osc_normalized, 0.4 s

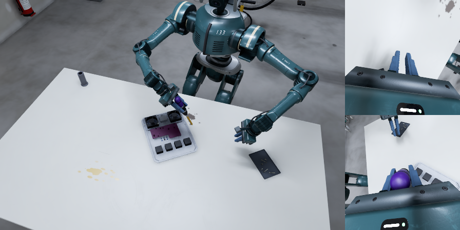R 497 90 221, -18 76 -63, 98 18 -6, 32. L 423 377 106, -1 -39 -92, -84 -50 22, 16. Base. Camera 1160 492 1136, -51 -36 -78, -58 82 0

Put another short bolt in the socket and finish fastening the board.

[0.333, -0.469, -0.071, -0.386, -0.161, 0.128, 1.00, 0.009, 0.584, -0.152, 0.349, 0.125, 0.526, 0.72, -0.004, -0.005, 0.000]
